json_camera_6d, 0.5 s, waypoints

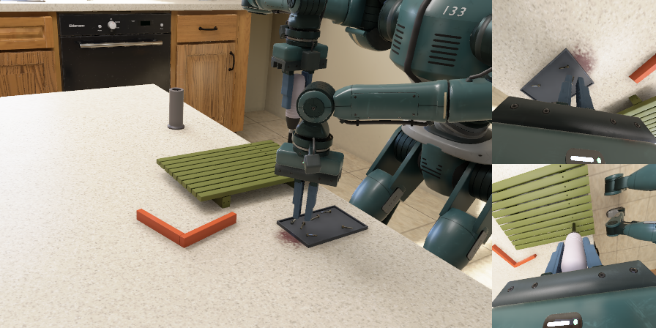R 103 -132 1103, -8 92 39, 83 -15 53, 33. L 104 88 952, -7 91 40, -94 -19 27, 10. Base. Camera 490, 7 -92 -39
{"right": {"position": [0.103, -0.132, 1.103], "rotation": [-0.545, -0.364, 0.755, 0.835, -0.154, 0.529], "gripper": 0.033}, "left": {"position": [0.104, 0.088, 0.952], "rotation": [-0.327, 0.357, -0.875, -0.943, -0.191, 0.274], "gripper": 0.010}, "base": [0.000, 0.000, 0.000]}

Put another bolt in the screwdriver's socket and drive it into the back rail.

{"right": {"position": [0.103, -0.127, 1.105], "rotation": [-0.545, -0.362, 0.756, 0.835, -0.156, 0.528], "gripper": 0.000}, "left": {"position": [0.104, 0.088, 0.952], "rotation": [-0.327, 0.358, -0.875, -0.943, -0.191, 0.274], "gripper": 0.010}, "base": [0.000, 0.000, 0.000]}
